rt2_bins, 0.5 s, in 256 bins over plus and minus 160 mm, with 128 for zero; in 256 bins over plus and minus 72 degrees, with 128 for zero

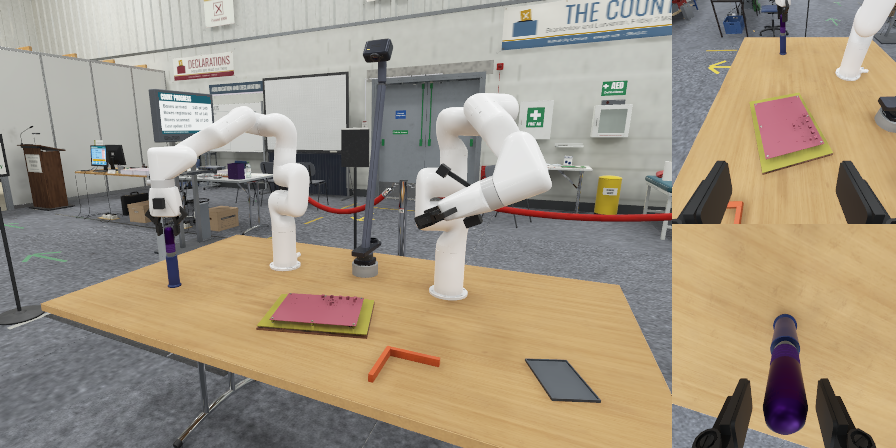R 409 -580 213, -1 -1 -100, -41 91 -1, 52. L 399 331 330, 0 -90 -43, -100 0 0, 80. Camera 1371 569 547, -87 -44 -23, -45 89 -1

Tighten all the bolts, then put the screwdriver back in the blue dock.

0 128 128 177 128 128 128 27 128 128 128 128 128 128 25
